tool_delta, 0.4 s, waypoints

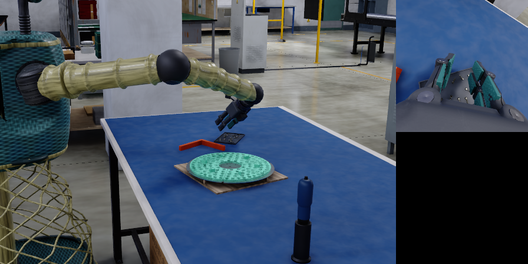R 118 583 2181, -45 68 57, 78 0 62, 42. Base. Camera 646, 0 27 96, 100 0 0

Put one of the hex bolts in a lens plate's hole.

R492494485480539513500 B500500500
